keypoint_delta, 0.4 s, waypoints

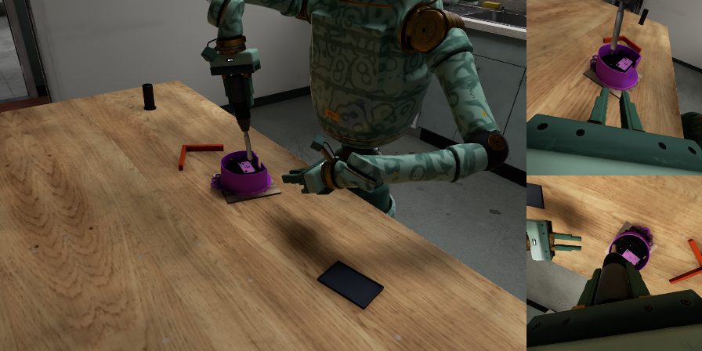R -46 386 990, 16 98 -11, -93 19 33, 37. L 81 545 904, -67 43 61, 66 -3 75, 20. Base. Camera 649, 1 52 86, 100 -2 0

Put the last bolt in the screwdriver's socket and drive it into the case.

R483510507456515529473494523 L440543517520416538510415549 B500500500
